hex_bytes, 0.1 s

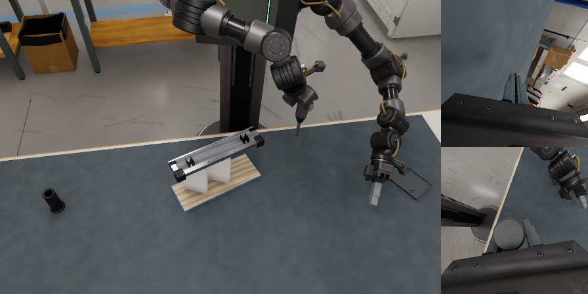R 264 803 808, 42 85 32, 63 -1 -78, 37. L 499 1032 592, -28 42 -86, -4 -90 -43, 2. Base. Camera 1099, 0 78 62, 100 -1 0

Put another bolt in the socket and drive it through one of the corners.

800800800800800800C0A74682B81579772893DFFF800800800
